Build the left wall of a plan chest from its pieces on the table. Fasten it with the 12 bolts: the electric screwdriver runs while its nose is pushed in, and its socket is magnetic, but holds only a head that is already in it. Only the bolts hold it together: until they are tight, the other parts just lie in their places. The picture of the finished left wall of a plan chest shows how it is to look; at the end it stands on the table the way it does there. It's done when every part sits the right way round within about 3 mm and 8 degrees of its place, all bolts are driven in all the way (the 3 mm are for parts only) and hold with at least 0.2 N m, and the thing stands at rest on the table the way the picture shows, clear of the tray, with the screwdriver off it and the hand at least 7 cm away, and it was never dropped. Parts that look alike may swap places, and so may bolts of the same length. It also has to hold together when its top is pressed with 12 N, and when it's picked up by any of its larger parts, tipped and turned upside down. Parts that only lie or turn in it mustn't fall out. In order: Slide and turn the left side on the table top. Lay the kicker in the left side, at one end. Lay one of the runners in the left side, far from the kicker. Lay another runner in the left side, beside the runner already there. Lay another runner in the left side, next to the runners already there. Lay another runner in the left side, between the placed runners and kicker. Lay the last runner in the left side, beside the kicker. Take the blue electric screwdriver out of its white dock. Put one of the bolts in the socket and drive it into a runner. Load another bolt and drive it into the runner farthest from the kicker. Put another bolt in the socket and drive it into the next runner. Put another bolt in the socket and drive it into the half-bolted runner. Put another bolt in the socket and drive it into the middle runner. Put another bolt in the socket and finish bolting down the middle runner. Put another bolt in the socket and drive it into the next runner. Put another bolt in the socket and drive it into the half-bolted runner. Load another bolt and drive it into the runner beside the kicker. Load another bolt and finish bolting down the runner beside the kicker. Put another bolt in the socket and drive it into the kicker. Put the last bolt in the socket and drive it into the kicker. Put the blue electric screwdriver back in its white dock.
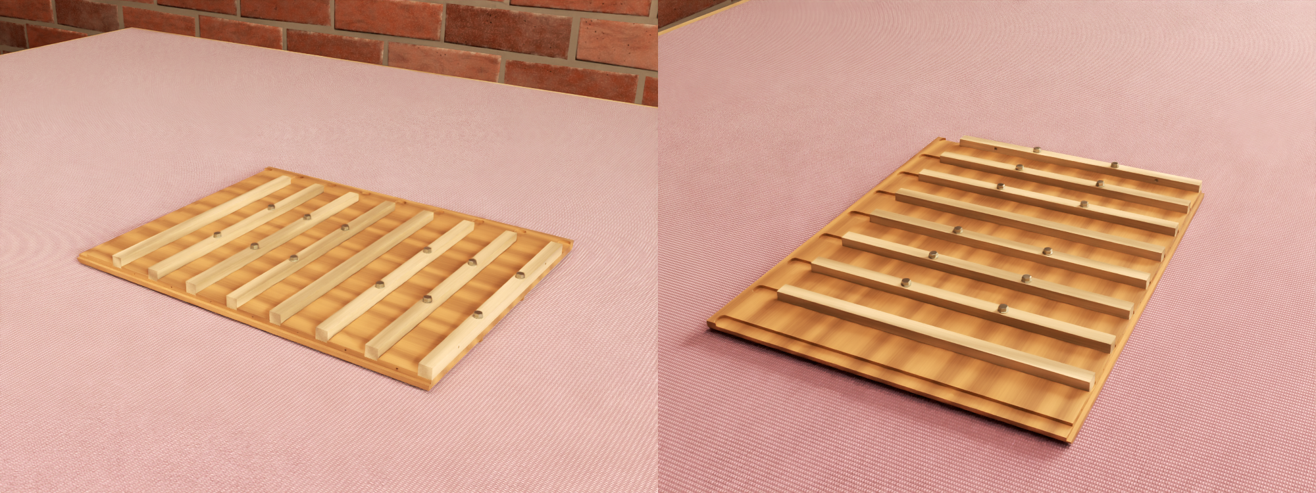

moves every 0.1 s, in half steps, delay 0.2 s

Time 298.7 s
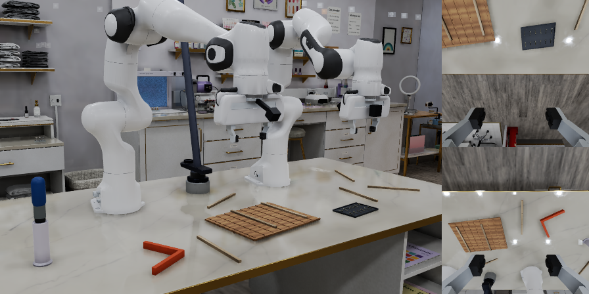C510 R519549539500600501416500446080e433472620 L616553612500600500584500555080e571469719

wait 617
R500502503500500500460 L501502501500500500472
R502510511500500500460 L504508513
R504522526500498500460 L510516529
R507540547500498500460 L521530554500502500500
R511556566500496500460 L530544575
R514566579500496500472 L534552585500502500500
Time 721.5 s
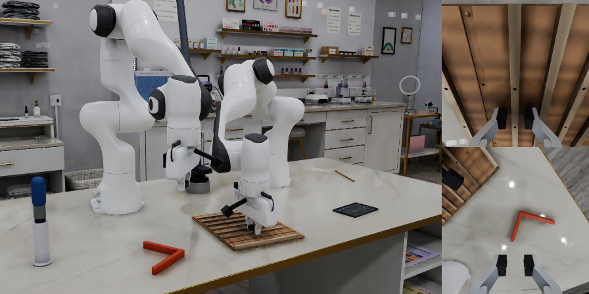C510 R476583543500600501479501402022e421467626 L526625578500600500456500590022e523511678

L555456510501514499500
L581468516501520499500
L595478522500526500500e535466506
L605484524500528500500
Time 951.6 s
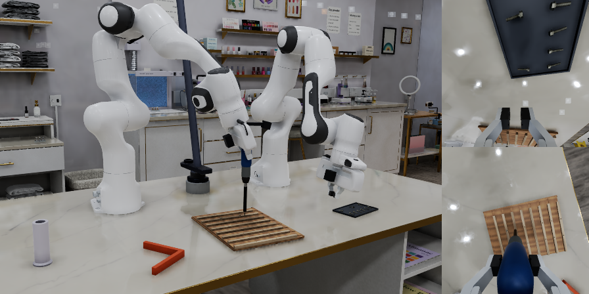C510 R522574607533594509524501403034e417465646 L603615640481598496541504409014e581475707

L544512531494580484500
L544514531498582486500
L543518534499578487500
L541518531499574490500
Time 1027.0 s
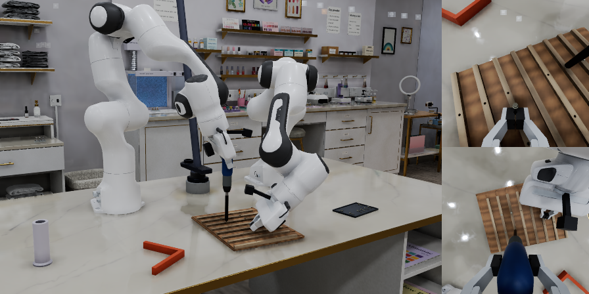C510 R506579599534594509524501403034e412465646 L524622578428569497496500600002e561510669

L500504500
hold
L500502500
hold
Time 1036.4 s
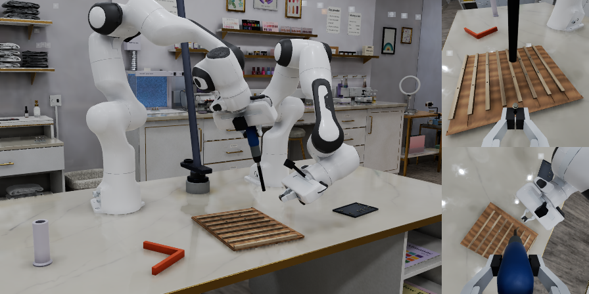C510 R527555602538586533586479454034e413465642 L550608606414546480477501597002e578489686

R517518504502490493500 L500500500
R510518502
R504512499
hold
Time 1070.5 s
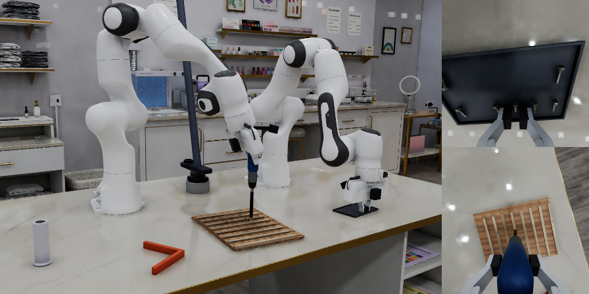C510 R527576598533594509524501403034e424466639 L631629642499600500583500556010e585487691

R499500499
hold
hold
hold
hold
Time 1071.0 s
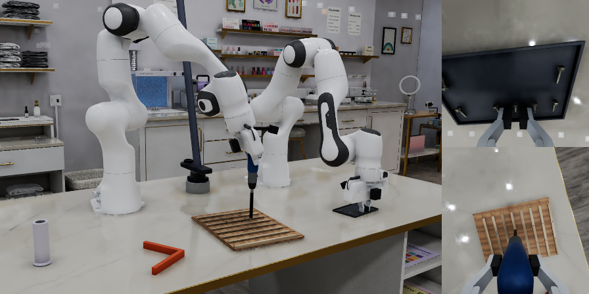C510 R527576598533594509524501403034e424466639 L631629642499600500583500556010e585487691

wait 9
R500500500
hold
hold
R500500500
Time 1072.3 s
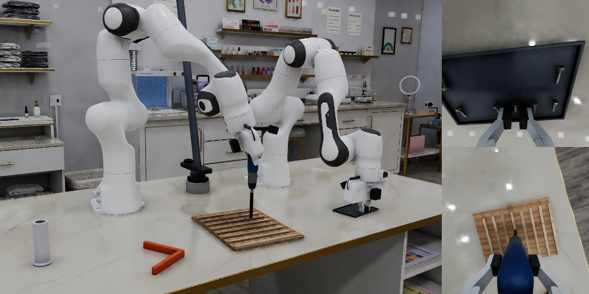C510 R527576598533594509524501403034e424466639 L631629642499600500583500556010e585487691

R500502500
hold
hold
hold
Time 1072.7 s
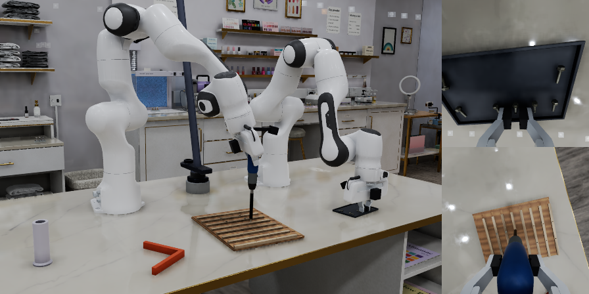C510 R527577598533594509524501403034e425466638 L631629642499600500583500556010e585487691

hold
hold
hold
hold
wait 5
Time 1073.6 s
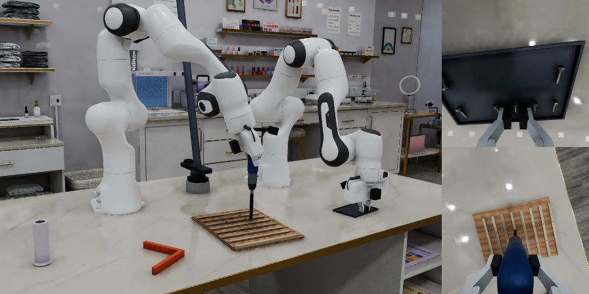C510 R527577598533594509524501403034e425466638 L631629642499600500583500556010e585487691

hold
L500502500500500500497
R500500500
R500504500
R500508500 L499500501500500500497
R500510500
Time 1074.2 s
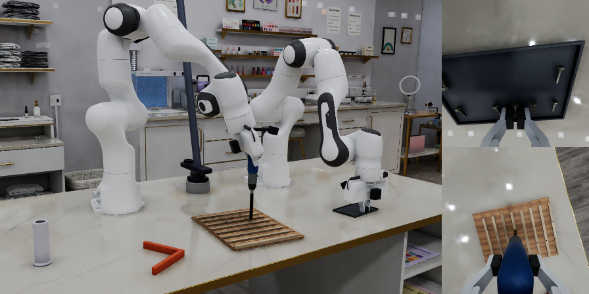C510 R527577598533594509524501403034e425466638 L631629642499600500583500556004e585487691

R500510500
R500510500
R499512499
L501500499500500500505
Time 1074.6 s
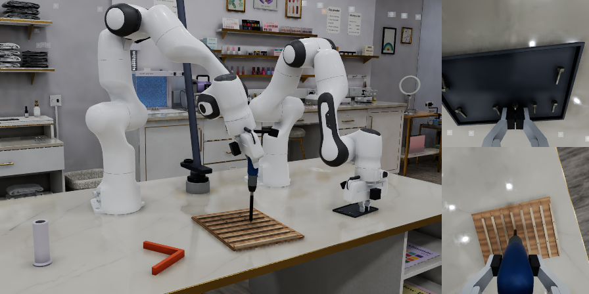C510 R527578598532594509524502403034e426466638 L631629642500600500583500556002e585487691

R499508501
R499508501 L500502500
hold
hold
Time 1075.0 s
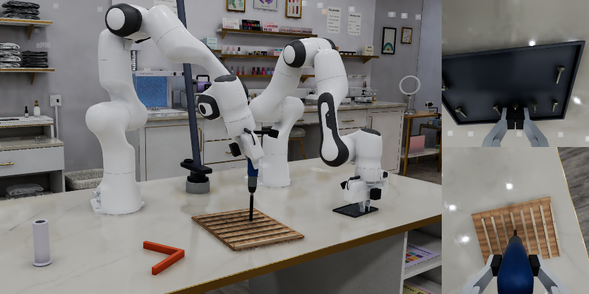C510 R527579598533594510524502403034e426466637 L631629642499600500583500556002e585487691

hold
R500510500
hold
hold
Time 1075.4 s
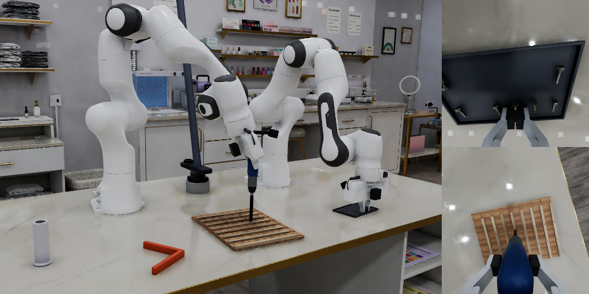C510 R527579598533594510524502403034e426466637 L631629642500600500583500556002e585487691

hold
hold
hold
hold
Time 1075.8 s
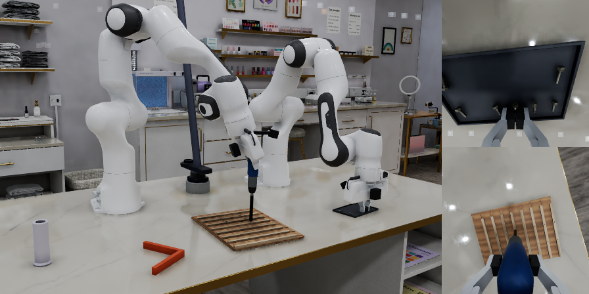C510 R527579598532594510524502403034e426466637 L631629642500600500583500556002e585487691

R499504501
hold
R500504500
R500504500
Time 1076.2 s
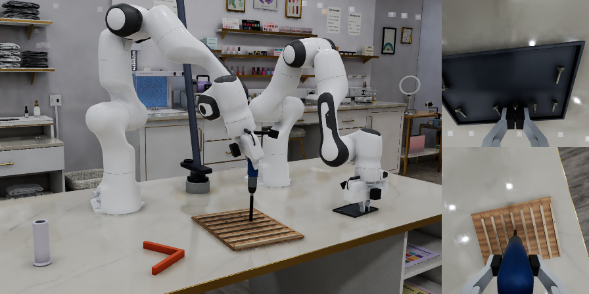C510 R527579598533594510524502403034e426466637 L631629642500600500583500556002e585487691

hold
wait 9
L500498500
L499490499
L495478494500498500500
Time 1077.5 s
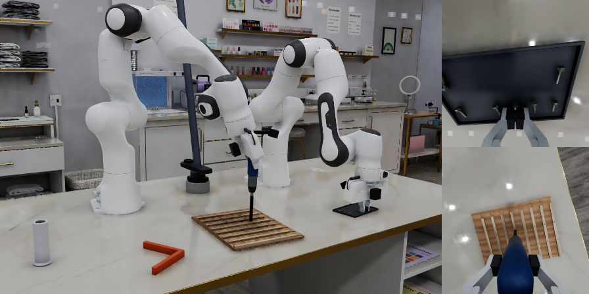C510 R527579598532594510524502403034e426466637 L631629642500600500583500556002e585487691

L485464486501496501500
L470458476503494503500
L450460456503490506500
L434468444504486507500
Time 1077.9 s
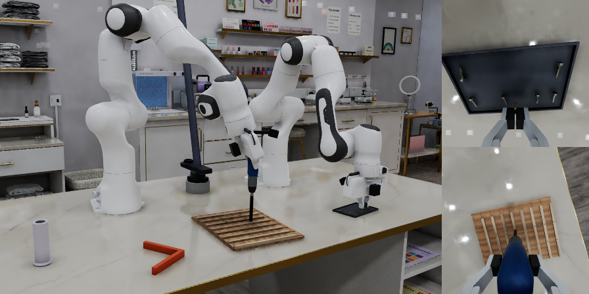C510 R527579598532594510524502403034e426466637 L629624640499600501581501558002e582485693

L426474438504486510500
L423480438505486512500
L420486435505484514500
L416492433508482517500
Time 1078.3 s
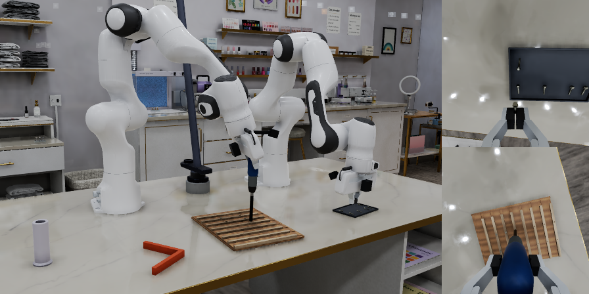C510 R527579598532594509524502403034e426466637 L615617629493600503575503566002e576482694

L416494433509482519500
L415496432509482519500
L413498433509484519500
L413500433510484520500
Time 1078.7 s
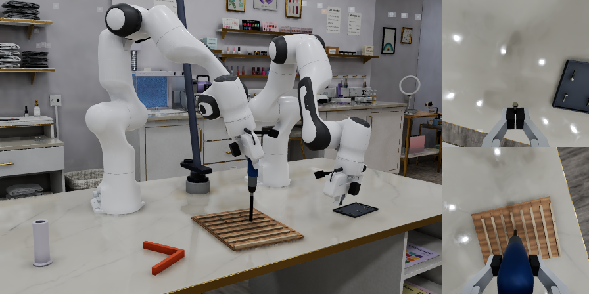C510 R527579598532594510524502403034e426466637 L598615615481598507565507576002e572484690

L415500432512482522500
L413500430513482523500e489540461
L413500430513484523500
L415500429513484523500
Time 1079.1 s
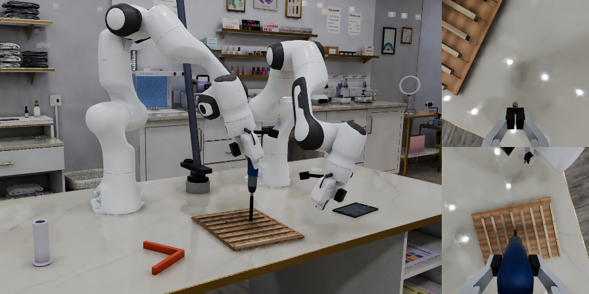C510 R527579598532594510524502403034e426466637 L579615601466593512553509584002e570490683

L418500429514484525500
L415498429516484526500
L415498429516484526500
L416500433517484525500
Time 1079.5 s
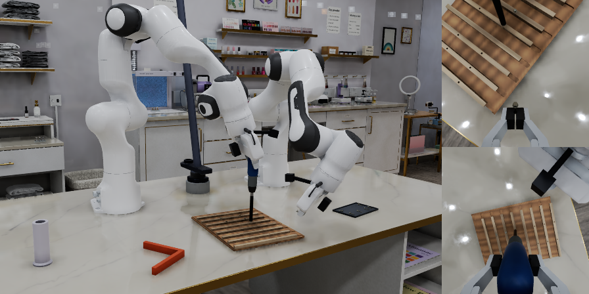C510 R527579598532594510524502403034e426466637 L561615586450585517542507590002e568500675

L418504439516486524500
L429510454513490521500
L440518475508492515500
L455524495
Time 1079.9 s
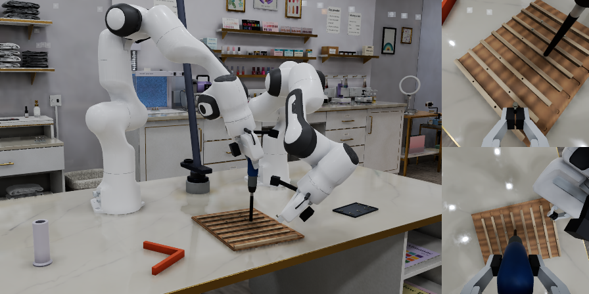C510 R527579598532594510524502403034e426466637 L543615573435573521532501595002e568515667

L467526502500498503500
L481524503
L491520502
L499514501
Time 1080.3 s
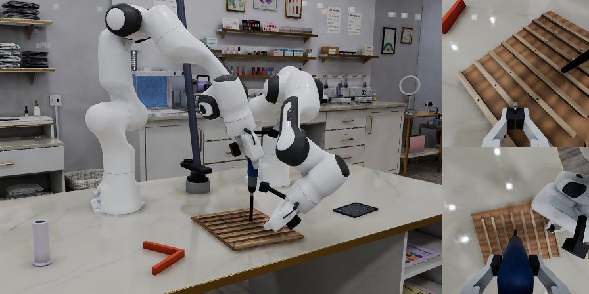C510 R527579598532594510524502403034e426466637 L534620572431569522530500595002e566522664

L500512500
L500510500
L500506500
L500504500
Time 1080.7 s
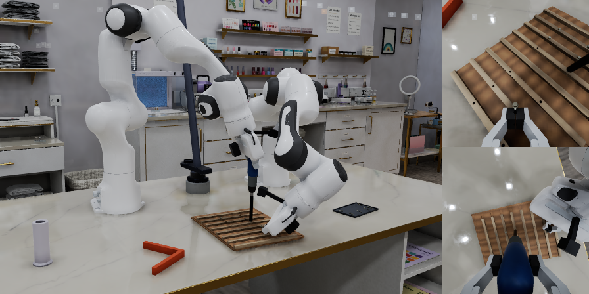C510 R527579598532594510524502403034e426466637 L534623572431569522530500595002e566524663

hold
L500504500
hold
hold
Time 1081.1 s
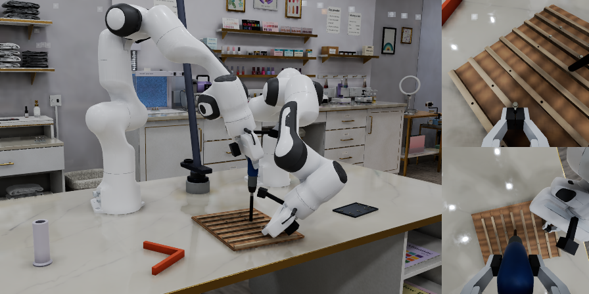C510 R527579598532594510524502403034e426466637 L534623572431569521530500595002e566525663

L500502500
hold
L500504500
L500506500
L500508500
L500510500
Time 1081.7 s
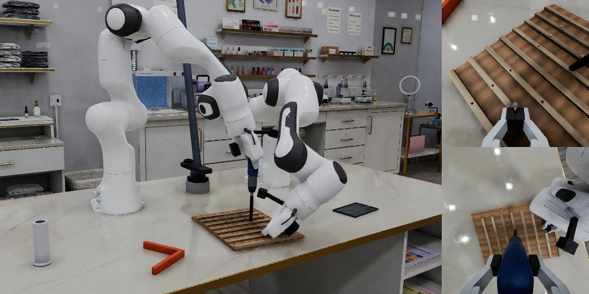C510 R527579598532594510524502403034e426466637 L534624572431569521530500595002e566525663

hold
L501512501
hold
hold
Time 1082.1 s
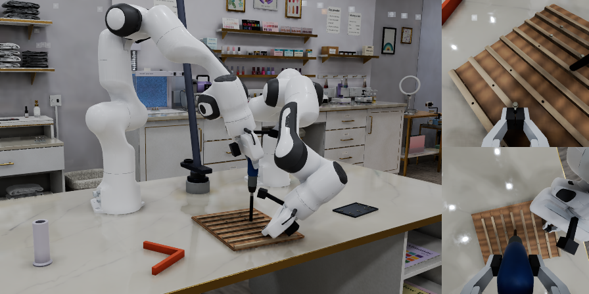C510 R527579598532594509524502403034e426466637 L534624572431569522530500595002e566526663

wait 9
R500508500
R499510501
R499512501
R500512500
R500512500
hold
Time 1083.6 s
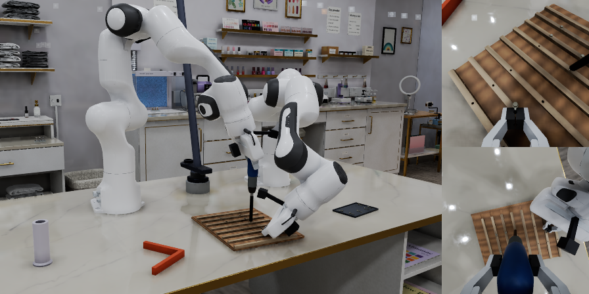C510 R527579598533594509524502403034e426466637 L534624572431569521530500595002e566526663

hold
hold
hold
R499510501
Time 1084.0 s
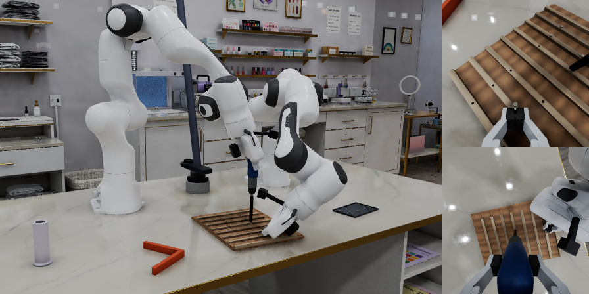C510 R527580598532594510524502403034e427466637 L534624572431569521530500595002e566526663

hold
hold
hold
R499510501
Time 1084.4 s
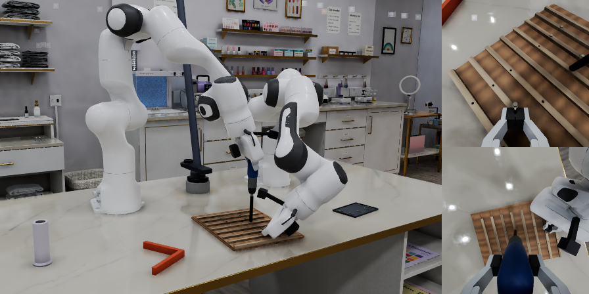C510 R527580598533594510524502403034e427466637 L534624572431569521530500595002e566526663

hold
hold
R500510500
hold
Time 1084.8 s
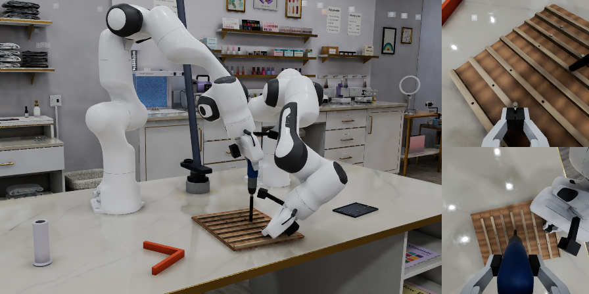C510 R527580598533594509524502403034e427466637 L534624572431569521530500595002e566526663

hold
hold
hold
hold
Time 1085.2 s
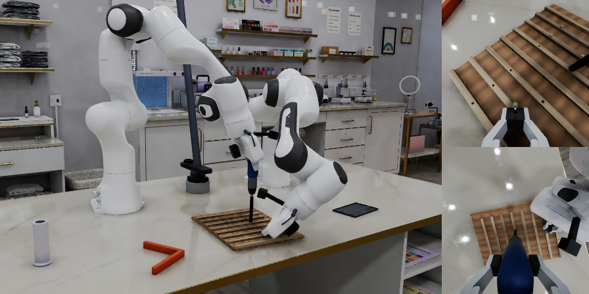C510 R527580598532594510524502403034e427467637 L534624572431569521530500595002e566526663

hold
hold
hold
hold
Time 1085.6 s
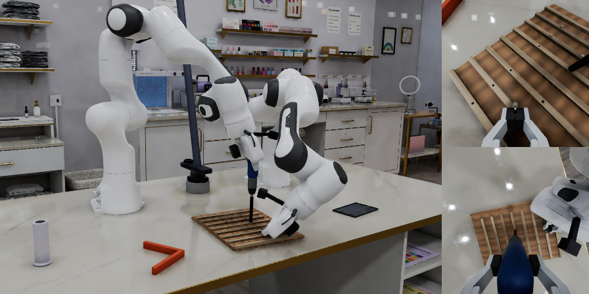C510 R527580598532594510524502403034e427467637 L534624572431569521530500595002e566526663

hold
R499508501
hold
hold
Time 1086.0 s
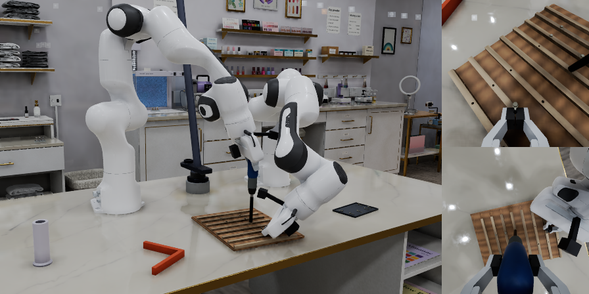C510 R527580598532594510524502403034e427467637 L534624572431569521530500595002e566526663

hold
hold
hold
hold
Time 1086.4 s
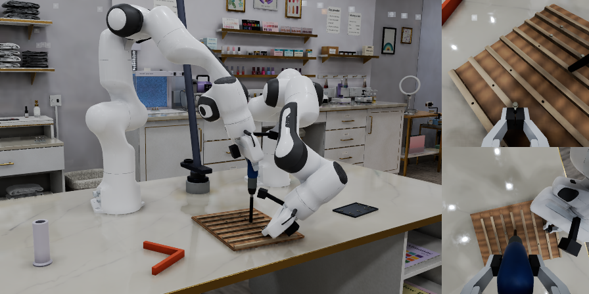C510 R527580598533594509524502403034e427467637 L534624572431569521530500595002e566526663

hold
hold
hold
hold
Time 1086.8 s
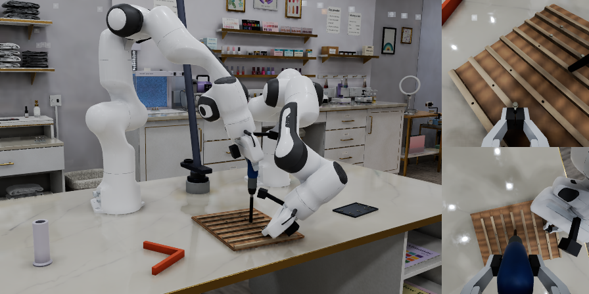C510 R527580598532594510524502403034e427467637 L534624572431569521530500595002e566526663

hold
hold
hold
hold
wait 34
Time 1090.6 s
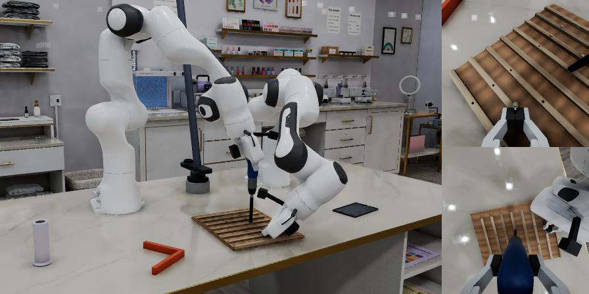C510 R527580598533594510524502403034e427467637 L534624572431569521530500595002e566526663

hold
hold
hold
hold
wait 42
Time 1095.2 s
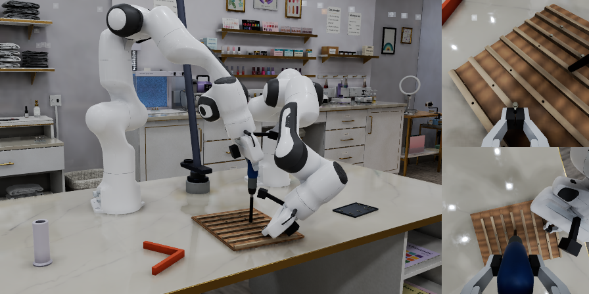C510 R527580598533594509524502403034e427467637 L534624572431569521530500595002e566526663

hold
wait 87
R499504501
R499500501
R499494501
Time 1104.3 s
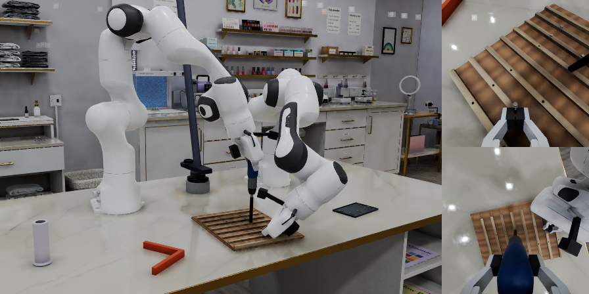C510 R527580598533594509524502403034e427467637 L534624572431569521530500595002e566526663

R499492501 Le492504500
R500492500 Le483504499
Le479504497
R500494500 Le479506497
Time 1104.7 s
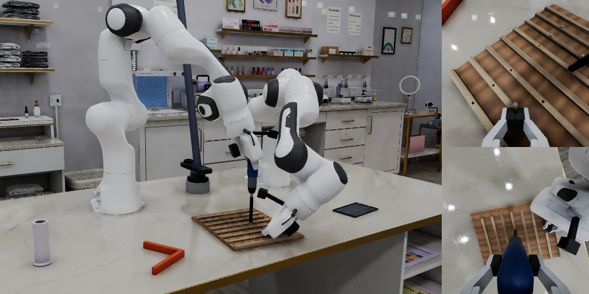C510 R527580598533594509524501403034e426466638 L534624572431569521530500595002e565526663

R500482500
R501466501499498499500 L500510503e486504499
R502452509497486497500 L500506503
R505446517496474496500 L503498503
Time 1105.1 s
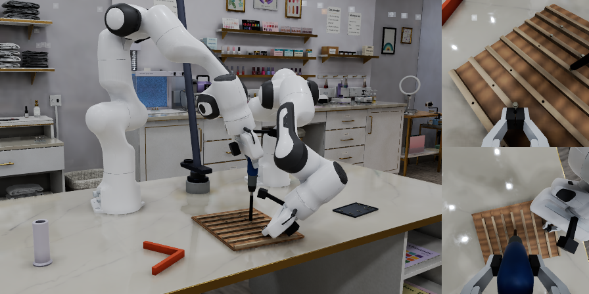C510 R527578598533594509524501403034e425466638 L534624572431569521530500595002e562526663

R506458516496474496500 L511484501
R504480507499486499500 L516472497
R501496501500496500500 L514476495
hold
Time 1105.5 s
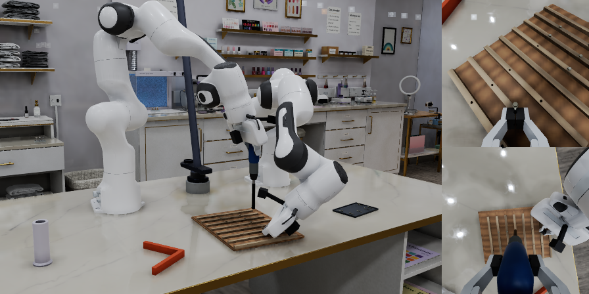C510 R527569601534593511536498407034e419465641 L534623572431569522530500595002e561525663

L499500501
hold
hold
hold
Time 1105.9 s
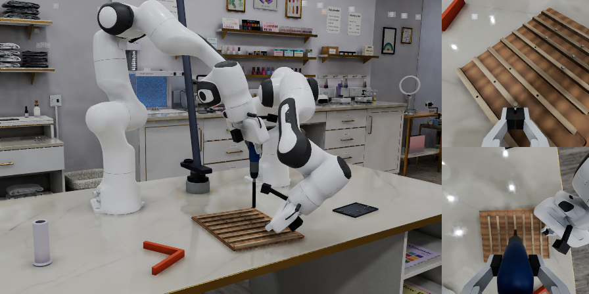C510 R528568601534593512539498408034e419465641 L536620572431569521530500596002e562523664

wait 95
R497498500 L504496499
R496496501 L510492496
R494490503 L520484498500498500500
R493484501 L526478509503494500500
R491482502 L528476526504488502500
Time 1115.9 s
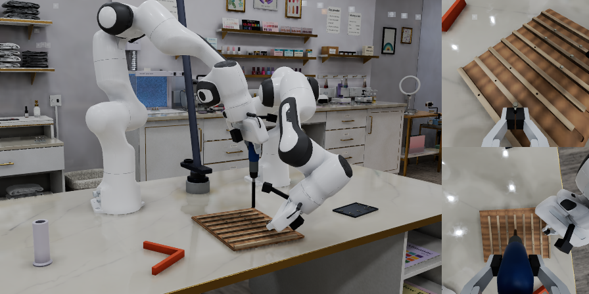C510 R527568601534593512539498408034e419465642 L537619571431569521530500596002e562523664

R489482502 L526480544504484502500
R488482505 L522482555504480504500
R490480504500496500500 L518482562502476509500
R494478503497484497500 L518484565501474510500
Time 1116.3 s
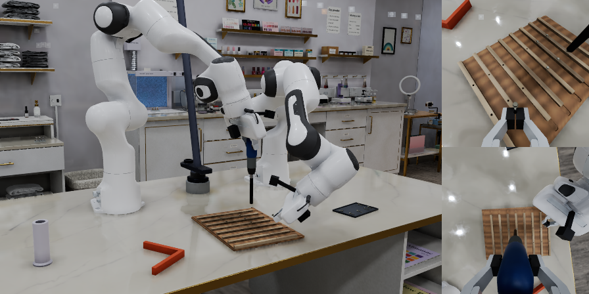C510 R525564602534593512539498408034e415465643 L543614578428568516520498598002e564514667

R501474499495470494500 L518486565501472513500
R510472499493454490500 L518484565498472515500
R517472498495440486500 L516484566498474518500
R520470498497434479500 L515484565496474520500e512458537
